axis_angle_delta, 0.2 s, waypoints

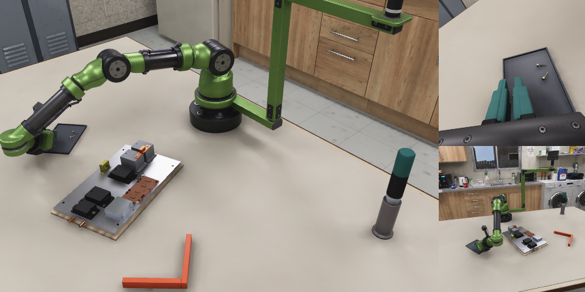R 452 -234 29, -59 -64 -49, -67 73 -13, 11. Camera 781 890 757, -54 -60 -59, -74 67 0

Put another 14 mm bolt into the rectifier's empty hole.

position: 0.0 0.0 -0.5
